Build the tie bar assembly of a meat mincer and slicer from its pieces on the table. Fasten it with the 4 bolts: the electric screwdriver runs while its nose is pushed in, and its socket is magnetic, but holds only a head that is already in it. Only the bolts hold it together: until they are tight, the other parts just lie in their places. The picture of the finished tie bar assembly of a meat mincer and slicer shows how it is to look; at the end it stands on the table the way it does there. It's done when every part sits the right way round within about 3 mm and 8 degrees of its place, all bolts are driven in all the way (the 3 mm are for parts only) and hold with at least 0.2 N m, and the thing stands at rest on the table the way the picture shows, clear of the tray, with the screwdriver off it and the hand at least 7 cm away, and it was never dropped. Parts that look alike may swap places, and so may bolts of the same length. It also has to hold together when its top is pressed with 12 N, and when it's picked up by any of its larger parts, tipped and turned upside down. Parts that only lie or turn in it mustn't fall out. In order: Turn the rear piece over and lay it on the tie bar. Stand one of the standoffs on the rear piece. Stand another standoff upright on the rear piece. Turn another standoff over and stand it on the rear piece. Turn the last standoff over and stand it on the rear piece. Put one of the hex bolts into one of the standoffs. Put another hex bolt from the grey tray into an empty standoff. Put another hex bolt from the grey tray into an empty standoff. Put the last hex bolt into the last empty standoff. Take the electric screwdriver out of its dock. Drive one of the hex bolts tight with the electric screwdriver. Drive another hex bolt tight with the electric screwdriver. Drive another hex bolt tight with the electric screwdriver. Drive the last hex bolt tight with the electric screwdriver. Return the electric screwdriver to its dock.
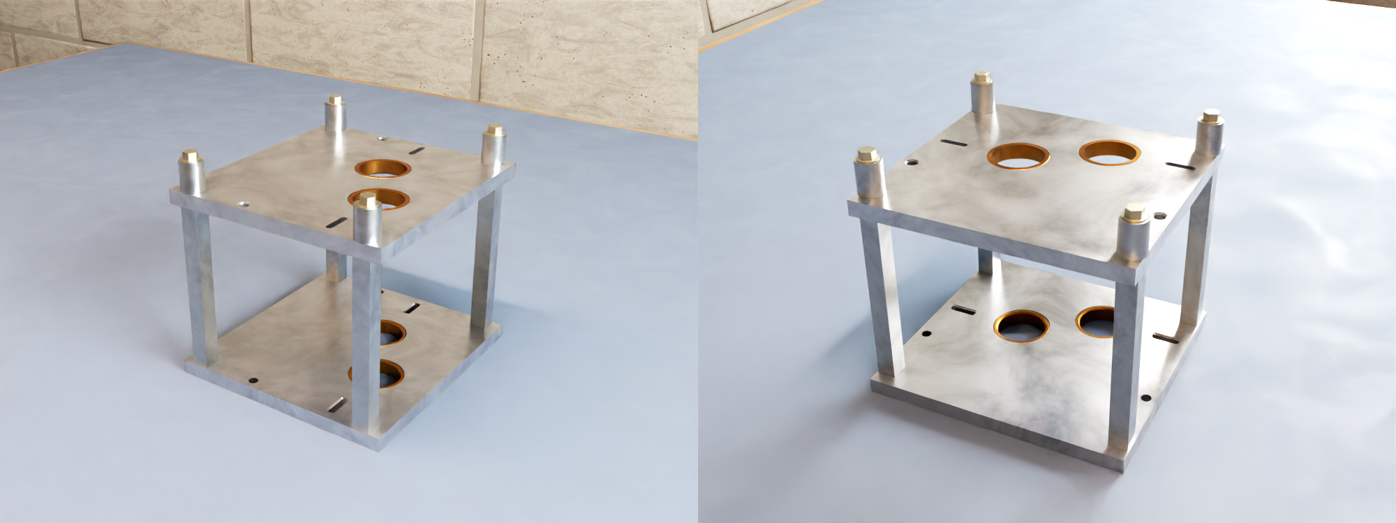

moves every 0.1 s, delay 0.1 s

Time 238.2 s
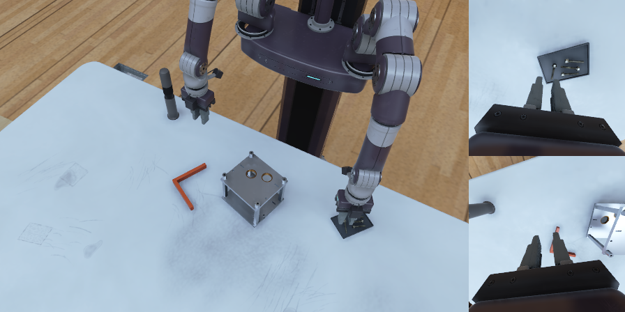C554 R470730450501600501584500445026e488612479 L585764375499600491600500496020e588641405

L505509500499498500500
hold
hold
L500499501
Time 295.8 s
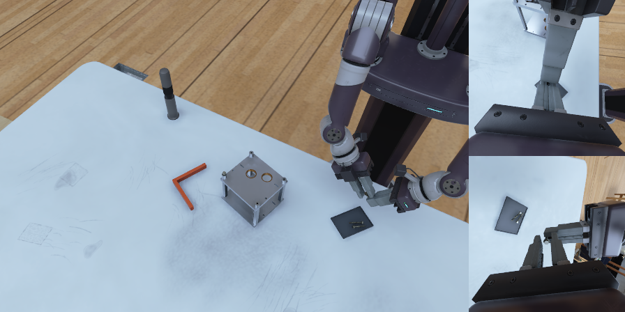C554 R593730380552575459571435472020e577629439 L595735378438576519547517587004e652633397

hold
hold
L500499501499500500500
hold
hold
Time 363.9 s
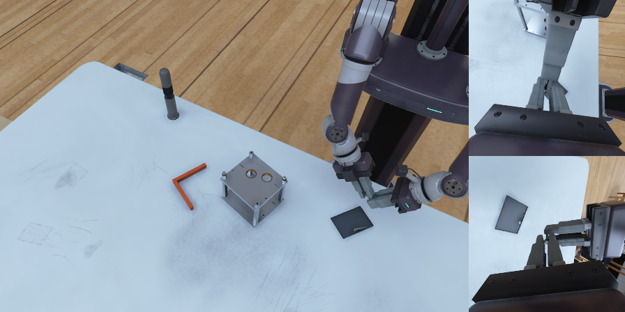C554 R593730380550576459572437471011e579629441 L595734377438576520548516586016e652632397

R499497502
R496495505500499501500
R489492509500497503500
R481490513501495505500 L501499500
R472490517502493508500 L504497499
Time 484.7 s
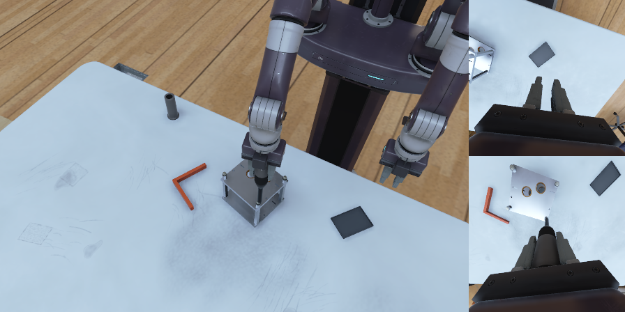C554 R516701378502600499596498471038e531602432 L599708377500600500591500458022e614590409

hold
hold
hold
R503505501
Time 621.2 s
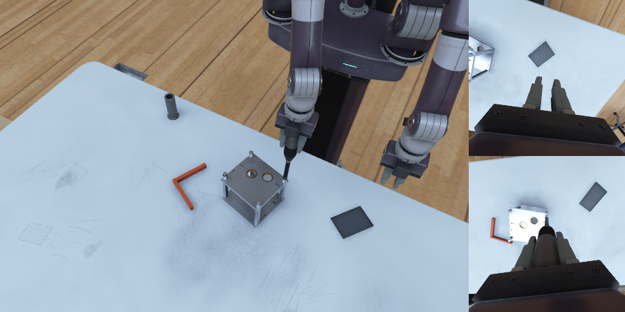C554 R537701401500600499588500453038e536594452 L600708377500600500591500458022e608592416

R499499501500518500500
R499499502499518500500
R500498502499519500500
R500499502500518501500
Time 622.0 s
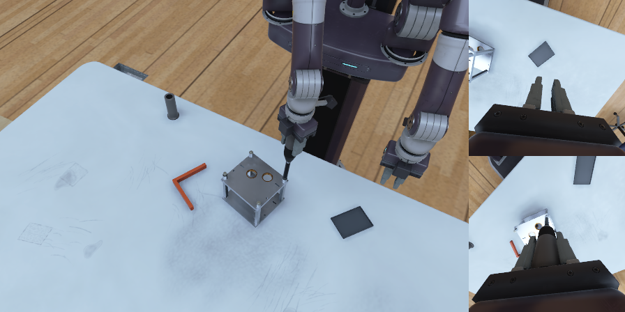C554 R537702400499600500553500415038e536595451 L600708377500600500591500458022e608592416

R500499502500518501500
R500500502500518501500
R499500502500518500500
R499501502500516500500
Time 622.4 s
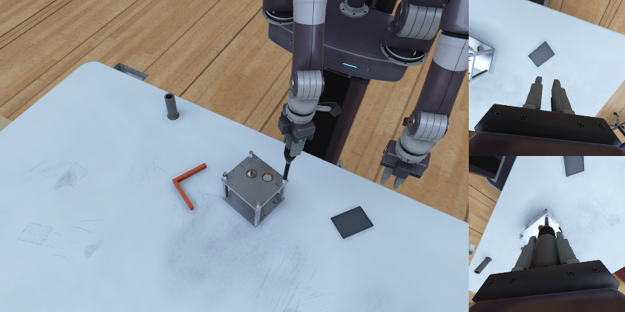C554 R537702400498600500528500404038e537595451 L600708377500600500591500458022e608592416

R499501501500509501500
R499500501500503501500
hold
R499500502
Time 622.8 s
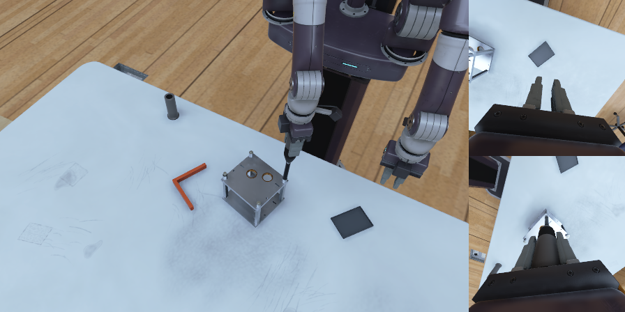C554 R537702400498600500516500401038e537596451 L600708377500600500591500458022e608593415

hold
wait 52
R499501502
R499503502
R499504502
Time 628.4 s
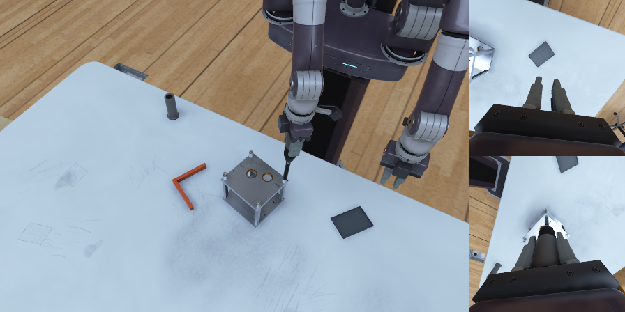C554 R537702400498600500516500401038e537596451 L600708377500600500591500458022e608593416

hold
R499503502
R499504502
R499504502
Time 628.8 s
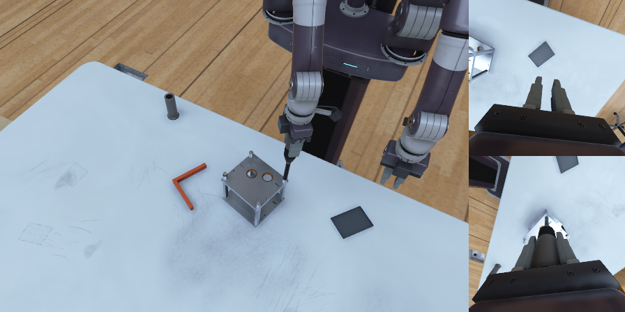C554 R537703400498600500517500401038e536596450 L600708377500600500591500458022e608593415

R499504502
hold
R499505502
hold
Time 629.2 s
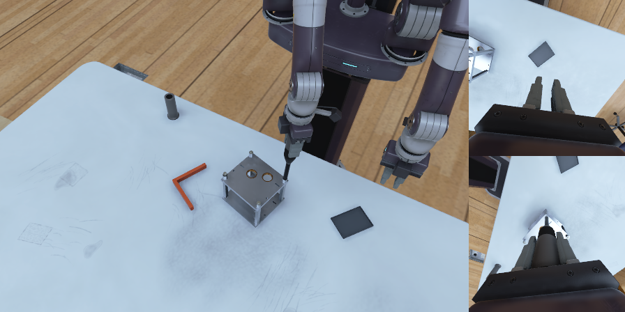C554 R537703400498600500516500401038e537596450 L600708377500600500591500458022e608593415

hold
hold
R498505502
hold
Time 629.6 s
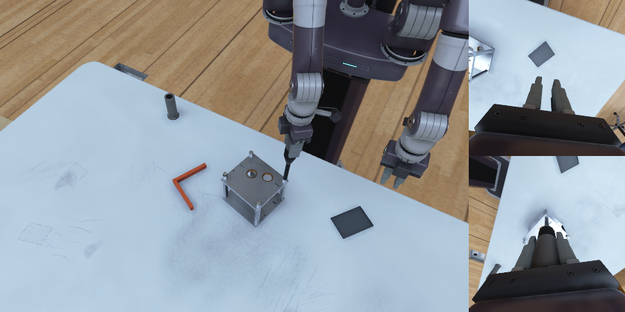C554 R537703400498600500517500401038e536597450 L600708377500600500591500458022e607593415

hold
hold
hold
R499504502
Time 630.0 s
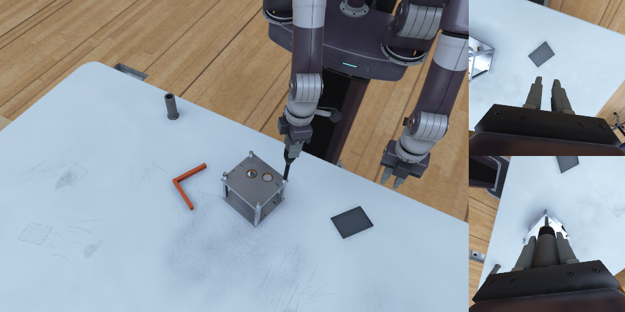C554 R537704400498600500517500401038e536597450 L600708377500600500591500458022e608593415

R499505502
hold
hold
hold
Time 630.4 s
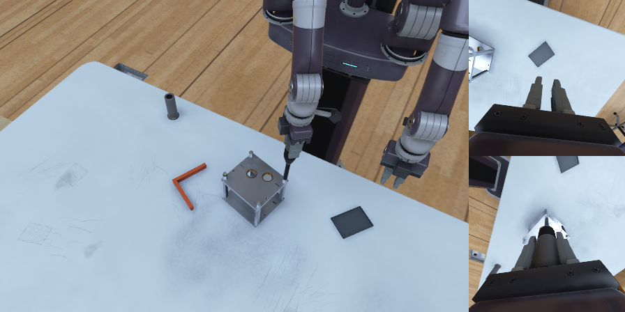C554 R537704400498600500517500401038e537597450 L600708377500600500591500458022e608593415

hold
hold
R499504502
R499505502
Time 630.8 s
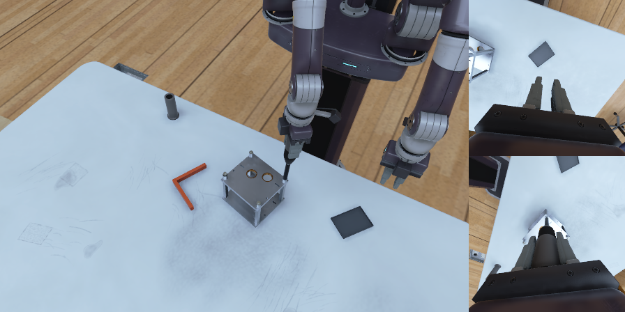C554 R537704400498600500517500401038e536597449 L600708377500600500591500458022e608593415

hold
hold
hold
hold
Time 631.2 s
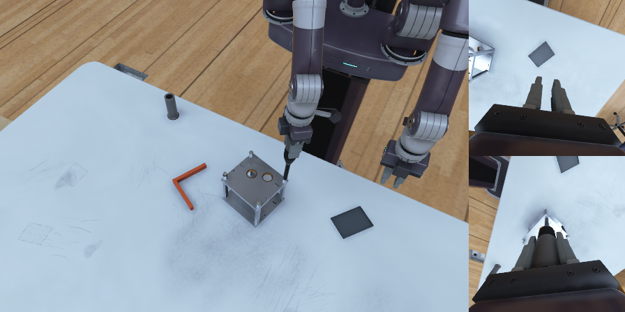C554 R537704400498600500517500401038e536597449 L600708377500600500591500458022e607593415

hold
hold
hold
hold
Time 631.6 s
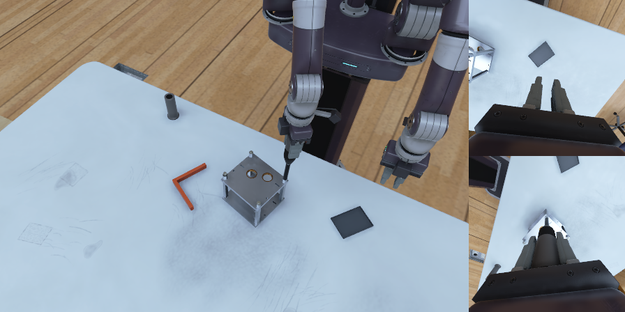C554 R537704400498600500517500401038e537597449 L600708377500600500591500458022e608593415

hold
hold
hold
hold
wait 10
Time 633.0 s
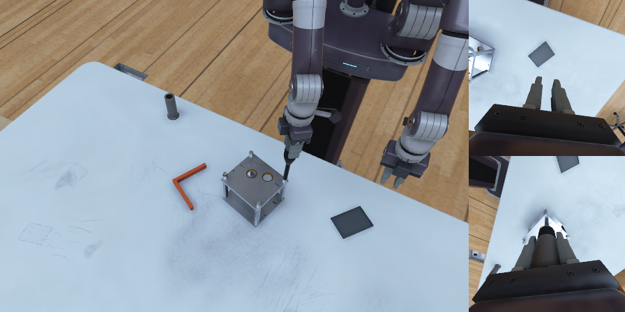C554 R537704400498600500517500401038e537597449 L600708377500600500591500458022e608593415

hold
hold
hold
hold
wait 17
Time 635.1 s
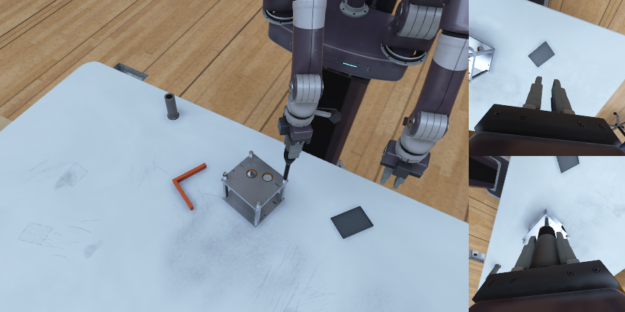C554 R537704400498600500517500401038e537597449 L600708377500600500591500458022e608593415

hold
hold
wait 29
R499502503
R499500503
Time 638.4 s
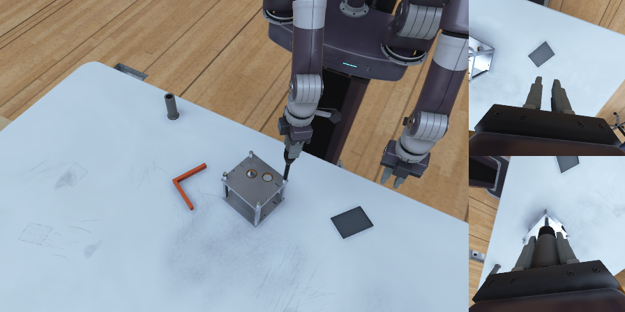C554 R537704400498600500516500401038e537597449 L600708377500600500591500458022e608593415

R499494503
R498489503
R495484503500497501500
R491478502501492501500
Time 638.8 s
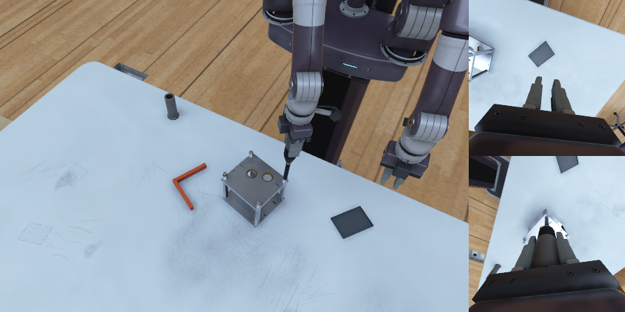C554 R537703401499600499517500401038e536596451 L600708376500600500591500458022e608593416

R482480502500486500500
R472484503500482500500
R462489503500479500500
R454493502501477500500
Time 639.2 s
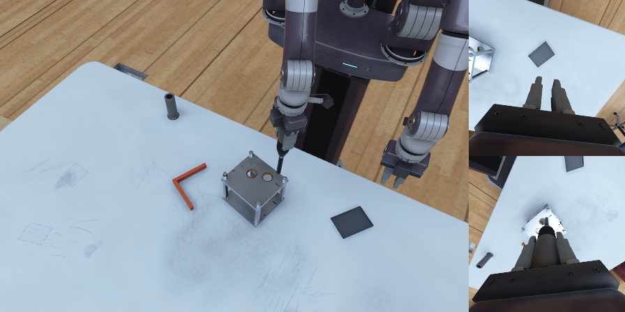C554 R527695401498600500539500408038e530591454 L600708377500600500591500458022e608592416

R450496502500478500500
R449499503500480501500
R451502503500478501500
R453503502500475501500
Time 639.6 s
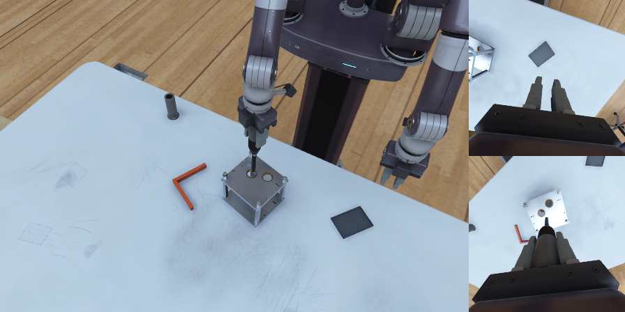C554 R506694401499600500566500425038e519593454 L599708377500600500591500458022e608592416

R461504502499475501500
R471504502499477501500
R483503502499481501500
R491502501500487501500
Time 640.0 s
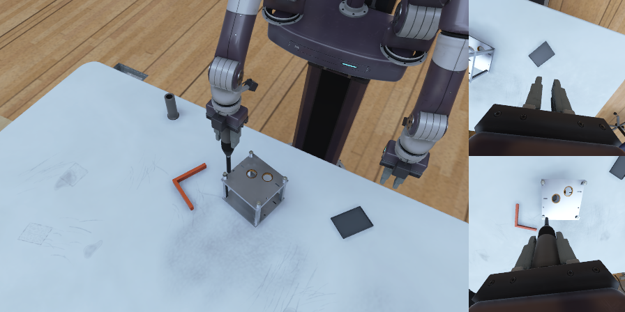C554 R492696402500600499587500450038e513596454 L599708377500600500591500458022e608592416

R497501501500493501500
hold
hold
hold
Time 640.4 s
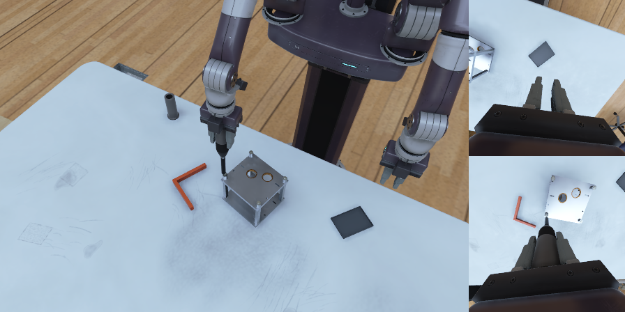C554 R490698402499600498592500461038e511597454 L599708377500600500591500458022e608592416

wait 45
R501498503
R501499504
R502500504
R502500504
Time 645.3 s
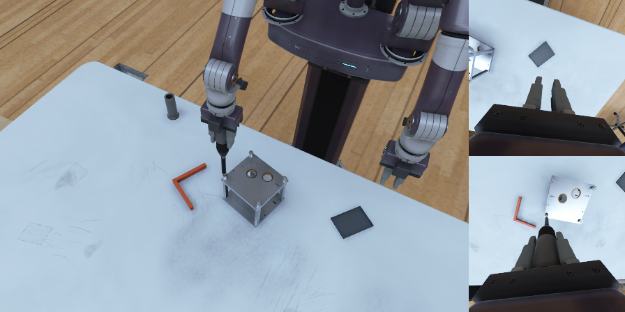C554 R490698402499600498592500461038e511596454 L599708377500600500591500458022e608592416

R502500504
R501500504
R501500503
R500500502
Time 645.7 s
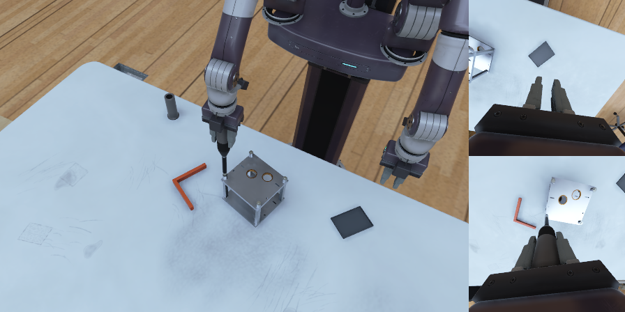C554 R490699403499600498592500461038e512596454 L599708377500600500591500458022e608592416

R500501502
hold
R501499502
R501499501
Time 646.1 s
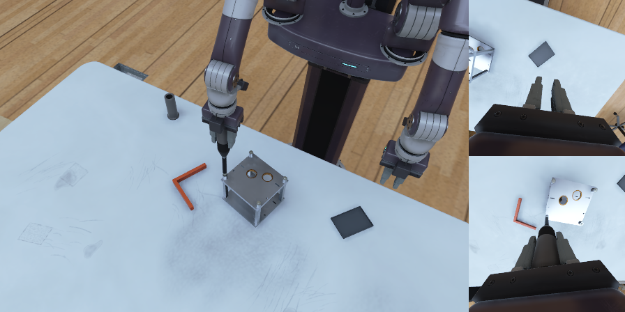C554 R490700404499600499592500461038e511597454 L599708377500600500591500458022e608592416

hold
R500499501
hold
hold
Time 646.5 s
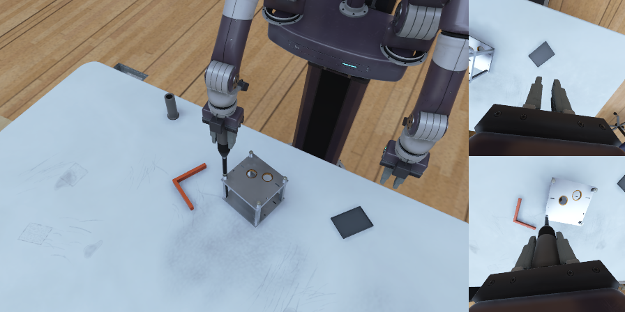C554 R490700403499600499592500461038e511597454 L599708377500600500591500458022e608592416

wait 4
R500498501500502500500
R500499501500509500500
R501499501500516500500
R501499501500518500500
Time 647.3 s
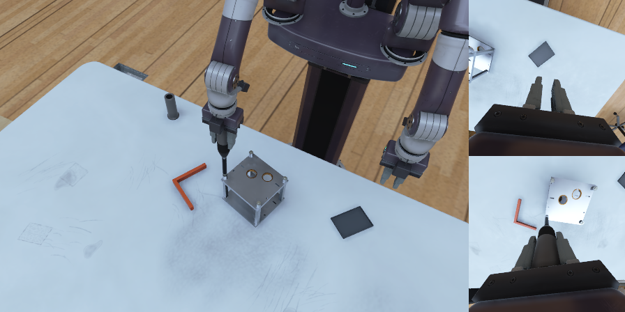C554 R490701403499600499588500453038e511597453 L599708377500600500591500458022e608592416

R500499501500518500500
R500499501499519500500
R500499501499519500500
R500499501500518500500
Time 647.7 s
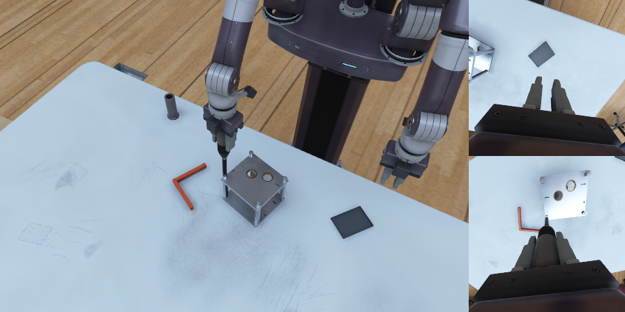C554 R490701403498600499571500430038e511598453 L599708377500600500591500458022e608592416

R500499501500518500500
R501500501500519500500
R500501501500519500500
R500501502500518500500
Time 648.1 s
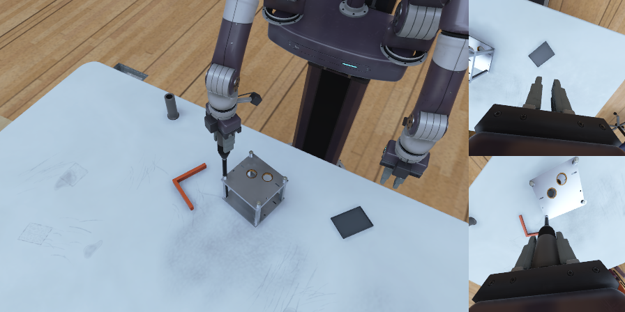C554 R491702403498600500549501413038e511599452 L599708377500600500591500458022e608592416

R500501502500518500500
R500500502500518500500
R500499501500518500500
R500499501500518500500
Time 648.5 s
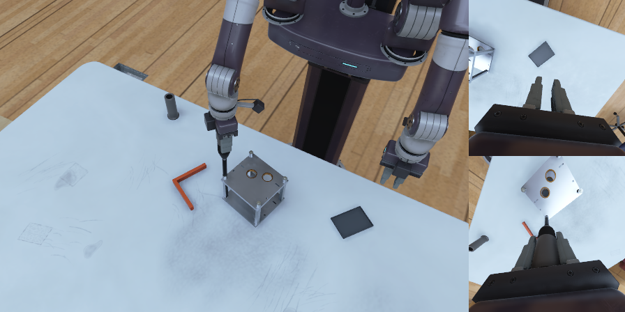C554 R490702403498600500524501403038e511599452 L599708377500600500591500458022e608592416

R500500501500518500500
R500500502500519500500
R500499502500517500500
hold
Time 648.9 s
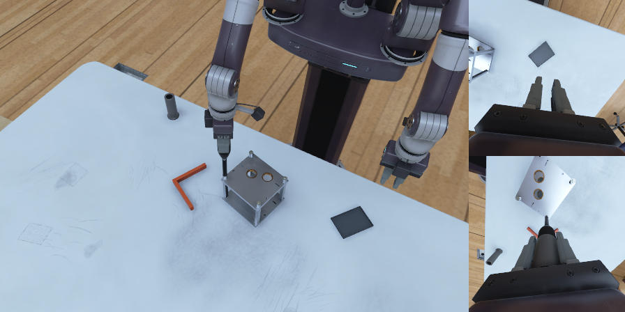C554 R490702403498600501496501400038e511599452 L599708377500600500591500458022e608592416

hold
hold
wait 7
R500500502
R500502502
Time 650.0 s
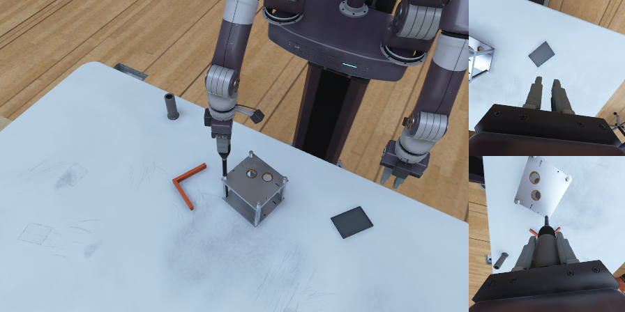C554 R490702403498600501492501400038e511599452 L599708377500600500591500458022e608592416

R500504502
R500504502501501500500
R500504502
R500504502
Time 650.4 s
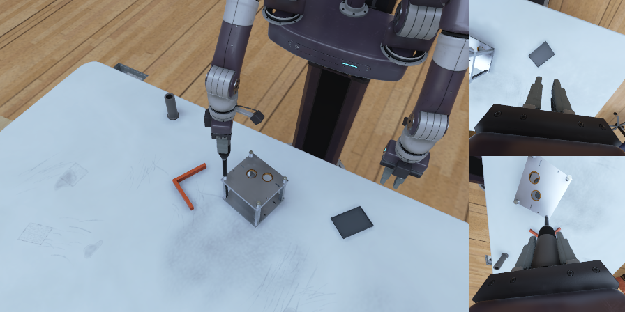C554 R490702403498600501491501400038e511599452 L600708377500600500591500458022e608592416

R500504502
R500504502
hold
R499505502
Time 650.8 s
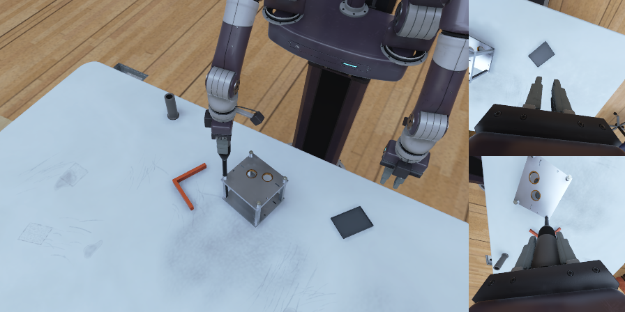C554 R490703403498600501491501400038e511600452 L600708377500600500591500458022e608593415

hold
hold
R500505502
hold
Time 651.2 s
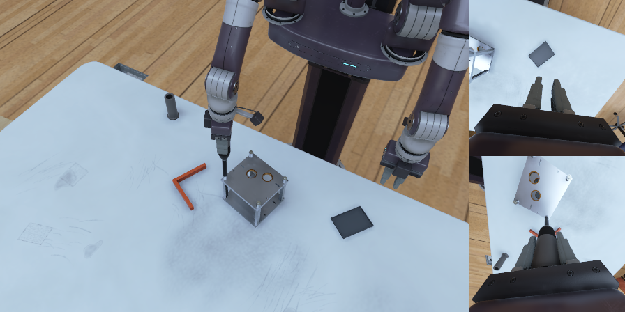C554 R490703403499600501491501400038e511600451 L600708377500600500591500458022e608593415

R500505503
hold
R500505502
R500505502
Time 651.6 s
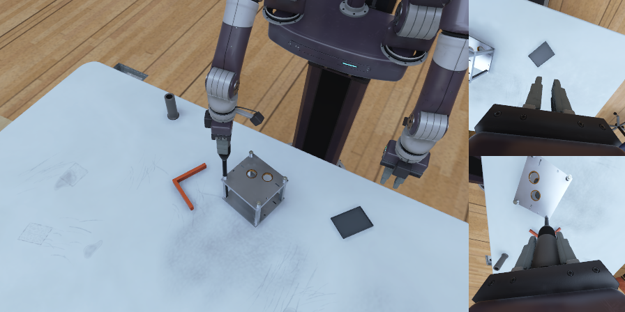C554 R490703403498600501491501400038e511600451 L600708377500600500591500458022e608593415

hold
hold
R500505502
hold
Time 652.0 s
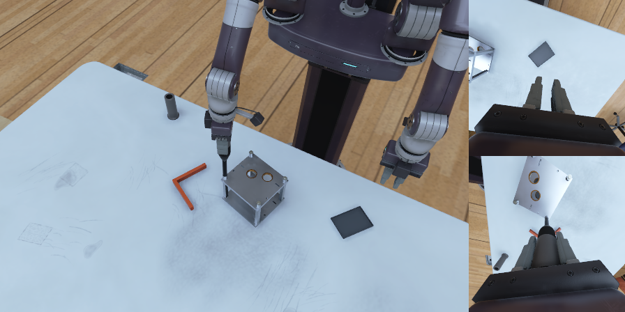C554 R490704403498600501491501400038e511600451 L600708377500600500591500458022e608593415

R500505502
hold
R500505503
hold
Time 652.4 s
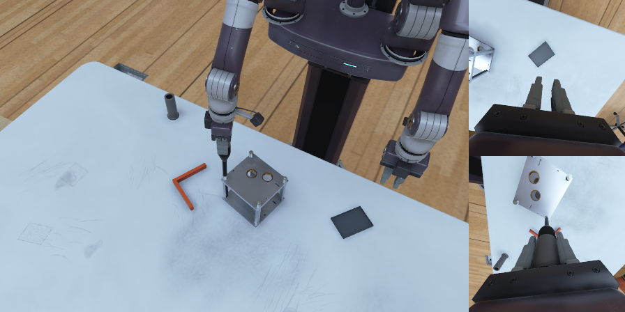C554 R490704403498600501491501400038e511601451 L600708377500600500591500458022e608593415

R500505502
R500505502
hold
R500506502
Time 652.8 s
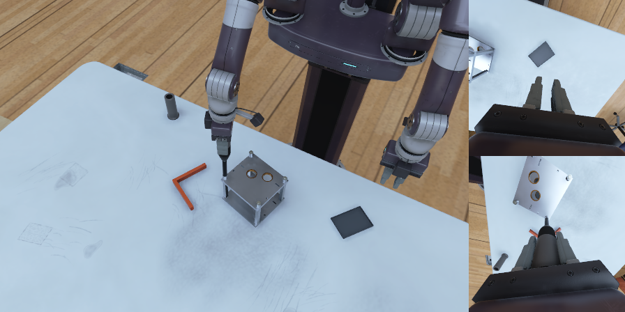C554 R490704403498600501491501400038e511601451 L600708377500600500591500458022e608593415

R500505502500500500500
hold
R500506502
hold
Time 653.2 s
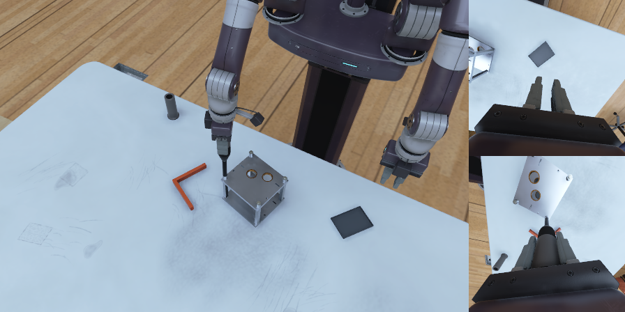C554 R490704403498600501491501400038e511601451 L600708377500600500591500458022e608593415

hold
hold
hold
hold
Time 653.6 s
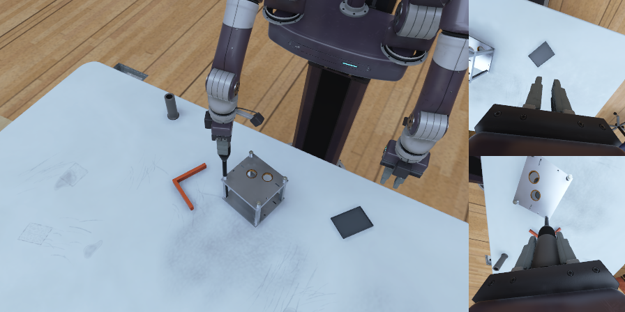C554 R490704403498600501491501400038e511601451 L600708377500600500591500458022e607593415

hold
hold
hold
hold
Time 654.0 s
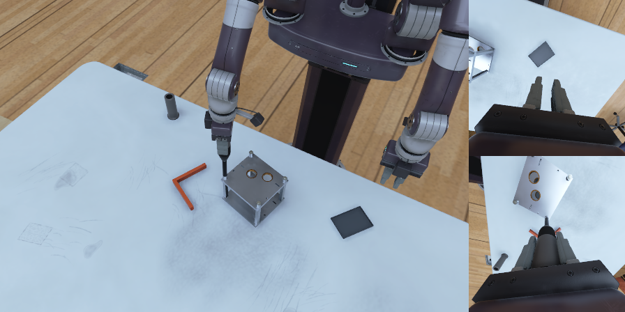C554 R490704403498600501491501400038e511601451 L600708377500600500591500458022e608593415

hold
hold
hold
hold
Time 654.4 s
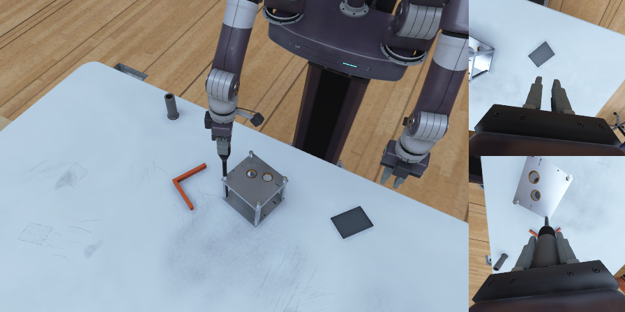C554 R490704403498600501491501400038e511601451 L600708377500600500591500458022e608593415

hold
hold
hold
hold
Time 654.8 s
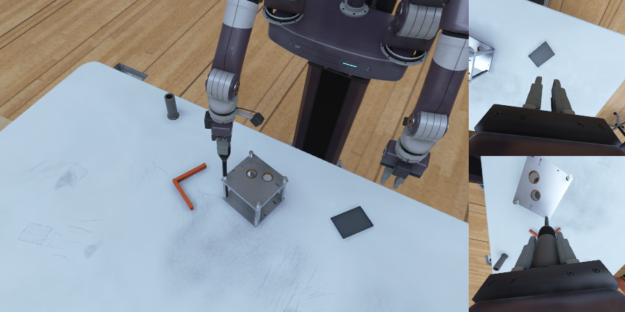C554 R490704403498600501491501400038e511601451 L600708377500600500591500458022e608593415

hold
hold
hold
hold
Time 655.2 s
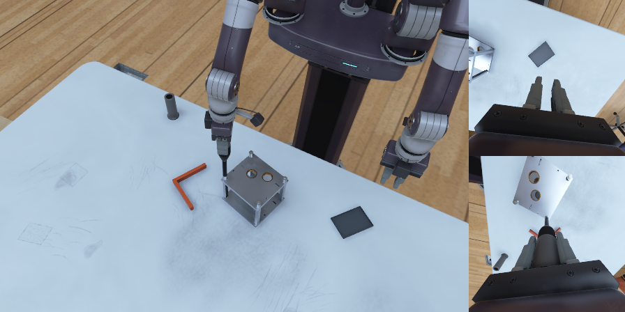C554 R490704403498600501491501400038e511601451 L600708377500600500591500458022e608593415

hold
hold
hold
hold
